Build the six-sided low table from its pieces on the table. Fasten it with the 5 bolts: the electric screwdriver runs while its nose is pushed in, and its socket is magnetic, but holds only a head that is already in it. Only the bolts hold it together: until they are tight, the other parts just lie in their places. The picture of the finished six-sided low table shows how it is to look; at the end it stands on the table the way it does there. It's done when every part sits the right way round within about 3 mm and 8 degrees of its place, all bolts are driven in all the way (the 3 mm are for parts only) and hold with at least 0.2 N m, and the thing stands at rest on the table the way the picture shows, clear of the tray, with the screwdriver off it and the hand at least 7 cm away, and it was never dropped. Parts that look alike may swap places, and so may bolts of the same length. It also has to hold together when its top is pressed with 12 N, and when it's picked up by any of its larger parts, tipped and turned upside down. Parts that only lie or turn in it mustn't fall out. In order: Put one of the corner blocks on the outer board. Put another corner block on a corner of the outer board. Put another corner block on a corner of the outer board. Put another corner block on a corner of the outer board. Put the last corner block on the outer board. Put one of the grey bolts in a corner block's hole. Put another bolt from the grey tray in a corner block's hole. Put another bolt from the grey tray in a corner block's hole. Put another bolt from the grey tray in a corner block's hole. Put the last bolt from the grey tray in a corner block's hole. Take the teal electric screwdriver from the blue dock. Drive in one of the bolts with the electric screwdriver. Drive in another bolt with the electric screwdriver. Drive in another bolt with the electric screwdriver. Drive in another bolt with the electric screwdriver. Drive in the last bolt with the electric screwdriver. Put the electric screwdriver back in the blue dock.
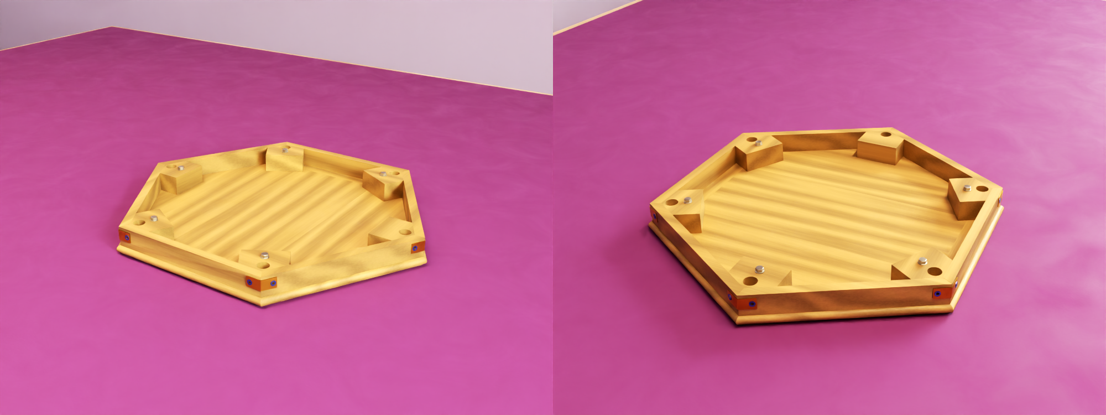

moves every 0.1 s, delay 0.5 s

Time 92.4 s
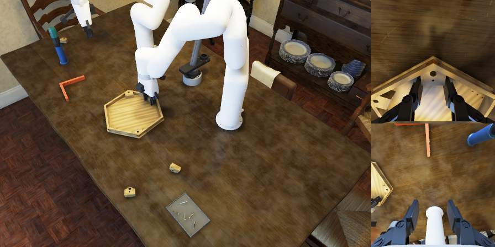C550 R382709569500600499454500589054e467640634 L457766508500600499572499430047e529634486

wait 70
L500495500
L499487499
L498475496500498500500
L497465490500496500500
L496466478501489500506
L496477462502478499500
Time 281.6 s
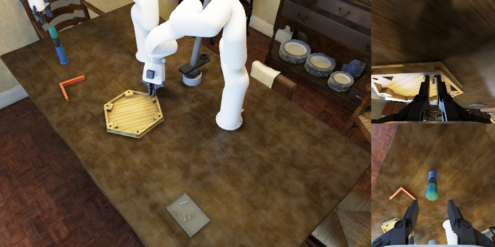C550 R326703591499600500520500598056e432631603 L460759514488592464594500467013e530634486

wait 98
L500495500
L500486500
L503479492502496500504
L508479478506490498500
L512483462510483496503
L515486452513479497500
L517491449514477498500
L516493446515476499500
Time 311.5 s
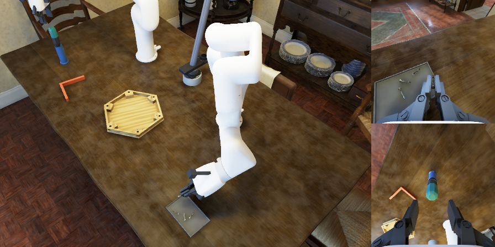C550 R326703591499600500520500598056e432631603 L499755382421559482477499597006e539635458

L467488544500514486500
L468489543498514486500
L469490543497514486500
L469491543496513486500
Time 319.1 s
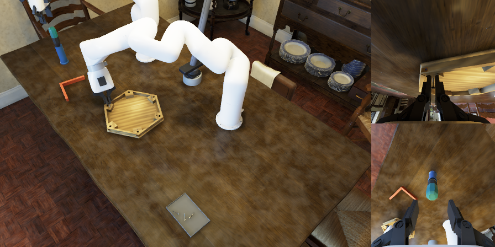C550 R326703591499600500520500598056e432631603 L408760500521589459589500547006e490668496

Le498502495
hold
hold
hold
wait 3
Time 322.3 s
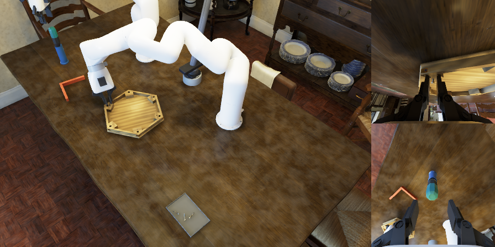C550 R326703591499600500520500598056e432631603 L408760500521589459589500546013e490668495

hold
hold
hold
hold
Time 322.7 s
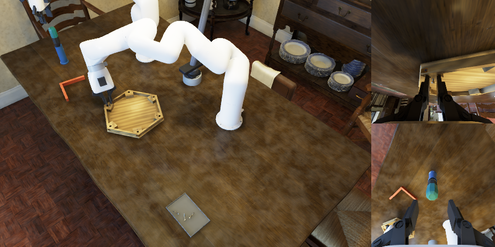C550 R326703591499600500520500598056e432631603 L408760500521589459589500546013e490668495

hold
hold
hold
hold
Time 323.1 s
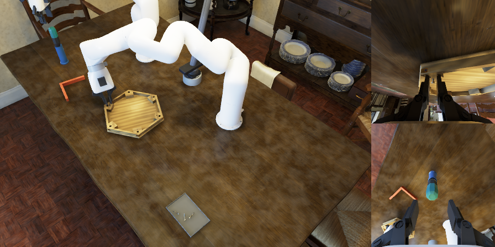C550 R326703591499600500520500598056e432631603 L408760500521589459589500546013e490668495

hold
hold
hold
hold
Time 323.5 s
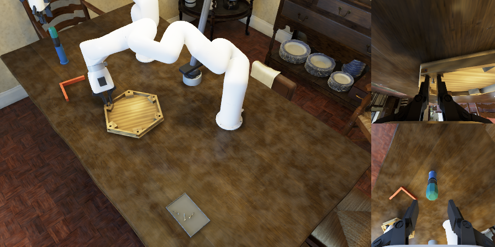C550 R326703591499600500520500598056e432631603 L408760500521589459589500546013e490668495

hold
hold
hold
hold
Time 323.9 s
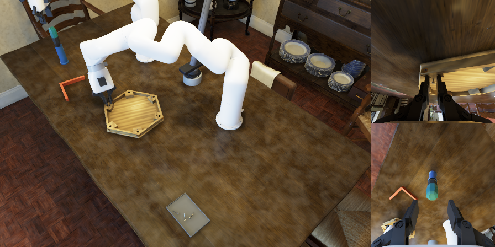C550 R326703591499600500520500598056e432631603 L408760500521589459589500546013e490668495

hold
hold
hold
hold
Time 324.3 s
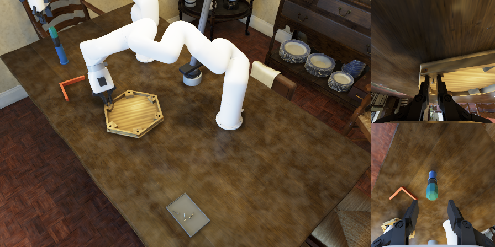C550 R326703591499600500520500598056e432631603 L408760500521589459589500546013e490668495

hold
hold
hold
hold
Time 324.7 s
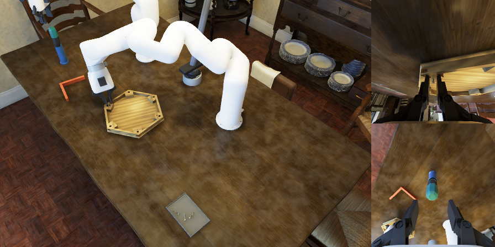C550 R326703591499600500520500598056e432631603 L408760500521589459589500546013e490668495

hold
hold
hold
hold
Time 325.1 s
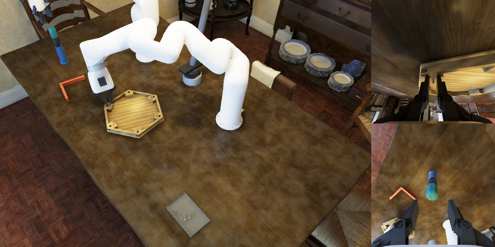C550 R326703591499600500520500598056e432631603 L408760500521589459589500546013e490668495

hold
hold
hold
hold
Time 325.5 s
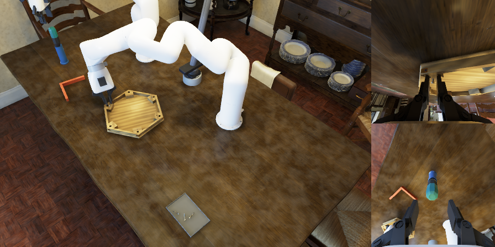C550 R326703591499600500520500598056e432631603 L408760500521589459589500546013e490668495

hold
hold
hold
hold
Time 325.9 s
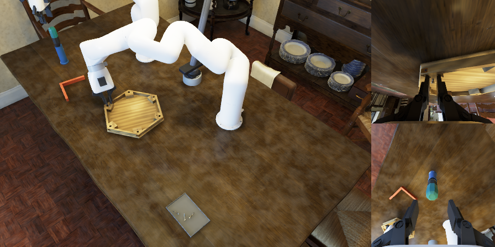C550 R326703591499600500520500598056e432631603 L408760500521589459589500546013e490668495

hold
hold
hold
hold
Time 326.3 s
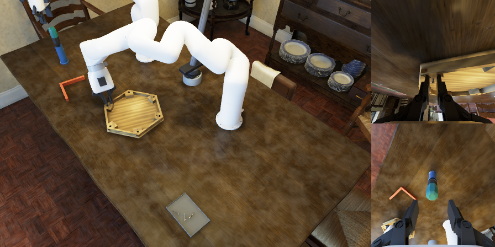C550 R326703591499600500520500598056e432631603 L408760500521589459589500546013e490668495

hold
hold
hold
hold
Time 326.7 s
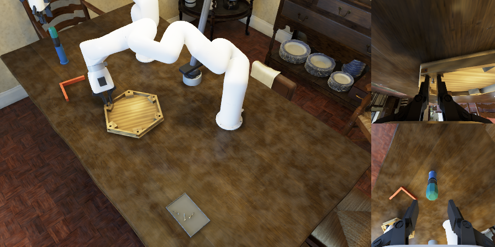C550 R326703591499600500520500598056e432631603 L408760500521589459589500546013e490668495

hold
hold
hold
hold
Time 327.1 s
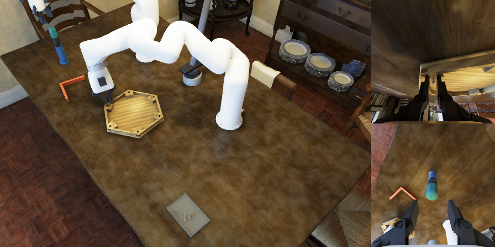C550 R326703591499600500520500598056e432631603 L408760500521589459589500546013e490668495

hold
hold
hold
hold
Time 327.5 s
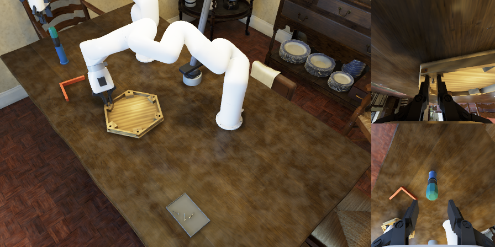C550 R326703591499600500520500598056e432631603 L408760500521589459589500546013e490668495

hold
hold
hold
hold
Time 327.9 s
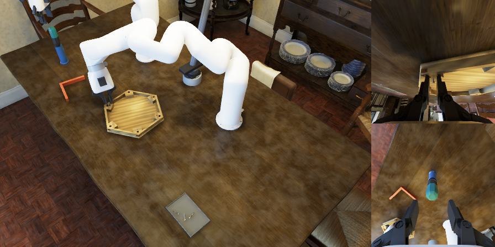C550 R326703591499600500520500598056e432631603 L408760500521589459589500546013e490668495

hold
hold
hold
hold
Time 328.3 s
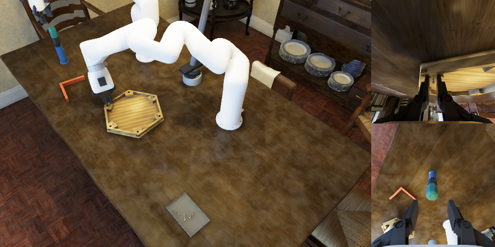C550 R326703591499600500520500598056e432631603 L408760500521589459589500546013e490668495

hold
hold
hold
hold
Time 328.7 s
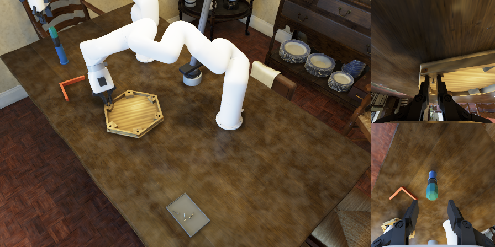C550 R326703591499600500520500598056e432631603 L408760500521589459589500546013e490668495

hold
hold
hold
hold
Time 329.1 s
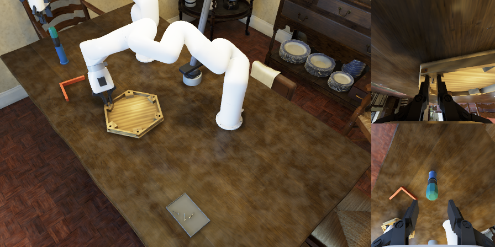C550 R326703591499600500520500598056e432631603 L408760500521589459589500546013e490668495

hold
hold
hold
hold
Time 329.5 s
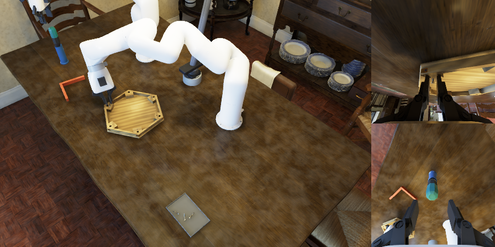C550 R326703591499600500520500598056e432631603 L408760500521589459589500546013e490668495

hold
hold
hold
hold
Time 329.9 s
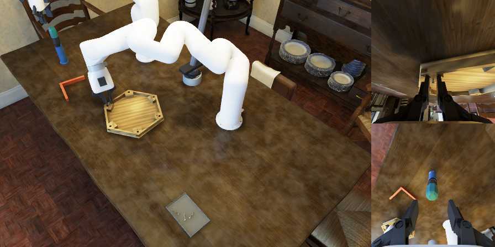C550 R326703591499600500520500598056e432631603 L408760500521589459589500546013e490668495

hold
hold
hold
hold
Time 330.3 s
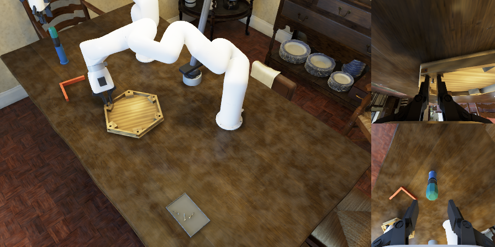C550 R326703591499600500520500598056e432631603 L408760500521589459589500546013e490668495

hold
hold
hold
hold
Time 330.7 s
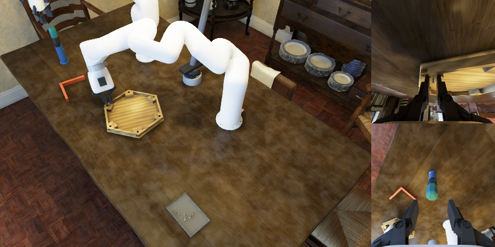C550 R326703591499600500520500598056e432631603 L408760500521589459589500546013e490668495

hold
hold
hold
hold
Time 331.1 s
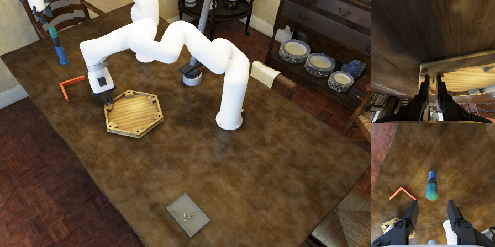C550 R326703591499600500520500598056e432631603 L408760500521589459589500546013e490668495

hold
hold
hold
L500497500
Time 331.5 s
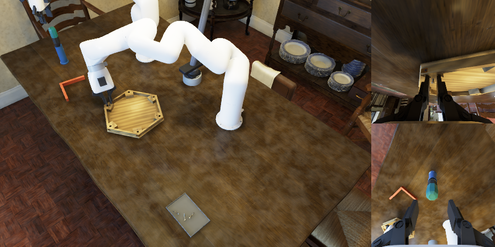C550 R326703591499600500520500598056e432631603 L408760500521589459589500546013e490668495

L500489500
L502482497501499500500
L508479487503498501500
L516482474506497503505
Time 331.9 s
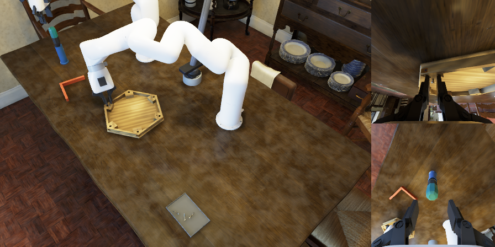C550 R326703591499600500520500598056e432631603 L408760500521589459589500546013e490668495

L522485464509496505500
L526489461511495505504
L529493456511494505500
L529492454512494506500
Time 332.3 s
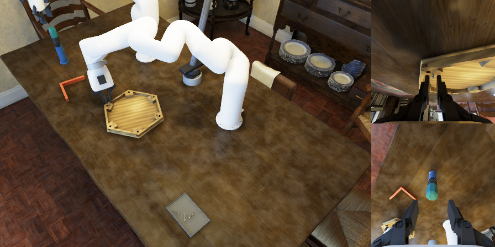C550 R326703591499600500520500598056e432631603 L408755499521589460588500547013e493664493

L529492456512494507500
L529493456512494508503
L529494456512494509500
L529496456512495509505
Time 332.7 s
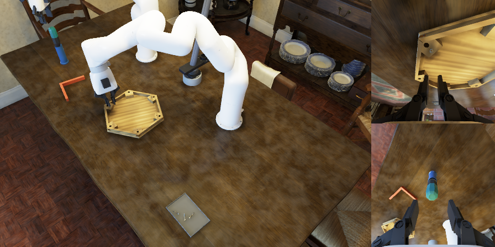C550 R326703591499600500520500598056e432631603 L418749484517595473585499552017e506647482

L529496453513495510500
L530498454513495510500
L528499455513494511500
L528500455513494511503
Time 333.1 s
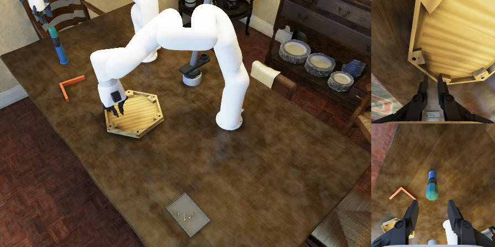C550 R326703591499600500520500598056e432631603 L430746466508599490581499559020e523637475

L527500454513495511500
L528501454513495512500
L528503455512495512500
L526504456512495512504
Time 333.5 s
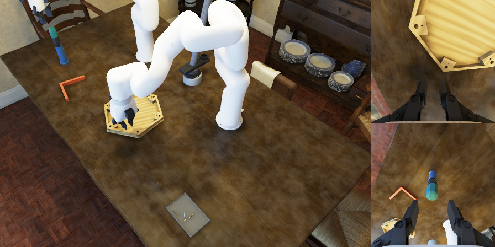C550 R326703591499600500520500598056e432631603 L443745447494599508576500565023e535633473

L527505455512495512500
L528506454512495513500
L527506455511495512500
L529508453511494512500
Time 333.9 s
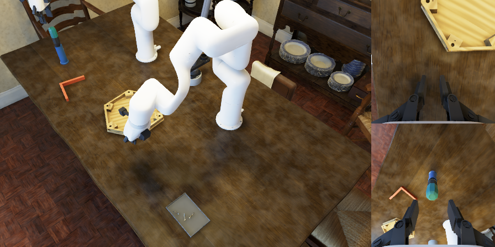C550 R326703591499600500520500598056e432631603 L455745428476594524571500571026e539632469

L528507454510495512500
L528508455509495512505
L528508454509494511500
L528510454509494511500
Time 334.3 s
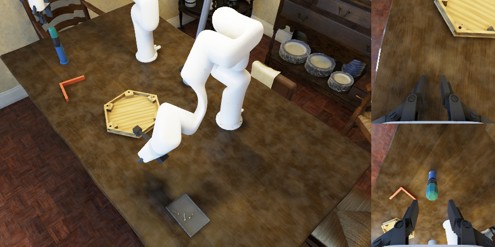C550 R326703591499600500520500598056e432631603 L466747410458583537566500575030e537635459

L529511454508495512500
L528510455507495512500
L526509458507495511500
L522510466506495509497
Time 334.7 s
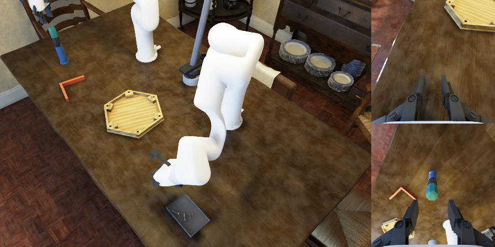C550 R326703591499600500520500598056e432631603 L478750391442569543559500580030e536643443

L515513478504497506500
L506513489501498503500
hold
L501503499500499500500
